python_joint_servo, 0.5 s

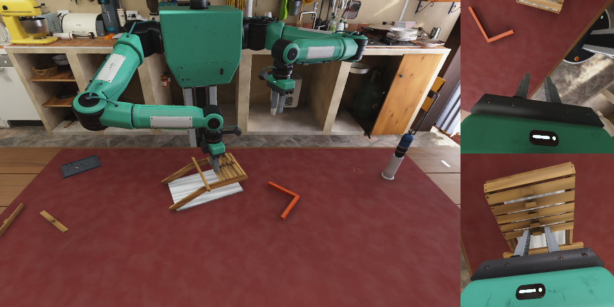R joints 69 25 -93 108 -112 85 -14, 472 -36 98, 0 0 -100, 99 15 0, 32. L joints 83 60 -81 136 -90 95 -4, 401 233 279, 0 -1 -100, -98 -18 0, 32. Torso joints 682. Base. Camera 1194 -165 700, -77 21 -60, 25 97 1
right.servo_j([1.213, 0.435, -1.631, 1.886, -1.948, 1.476, -0.245])
right.gripper.move(0.032)
left.servo_j([1.448, 1.046, -1.409, 2.375, -1.573, 1.650, -0.068])
left.gripper.move(0.032)
torso.move(0.682)
base.move(0.000, 0.000, 0.000)

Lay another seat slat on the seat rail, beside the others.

right.servo_j([1.230, 0.449, -1.615, 1.911, -1.925, 1.497, -0.224])
left.servo_j([1.447, 1.046, -1.409, 2.375, -1.572, 1.649, -0.069])
